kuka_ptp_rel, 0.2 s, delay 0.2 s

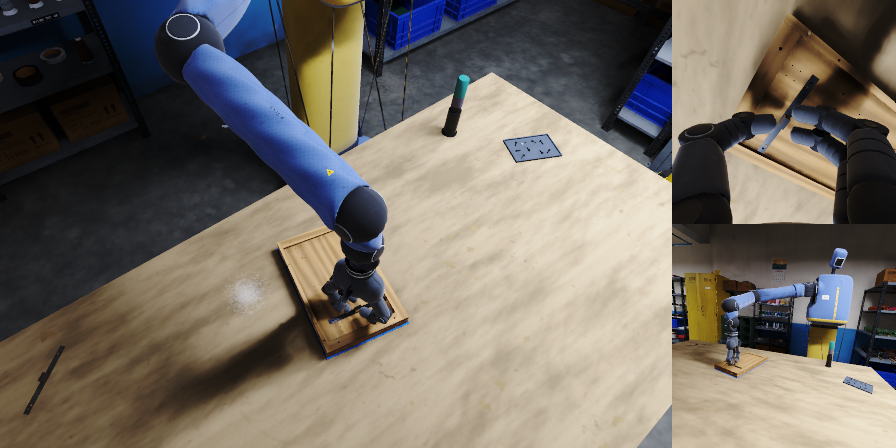R joints 66 57 -78 70 -77 -9 -96, 795 -624 43, 0 0 -100, -96 -29 0, 17, tips 0 -21 159, 15 18 160, -15 19 160. Torso joints 791. Base. Camera 1110 -936 954, -47 37 -80, 62 79 1

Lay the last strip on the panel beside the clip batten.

PTP_REL {A1 0.72, A2 0.10, A3 -1.15, A4 0.19, A5 0.33, A6 0.50, A7 0.28}
GRIP(16.9)
SET_torso({t1 3.3})
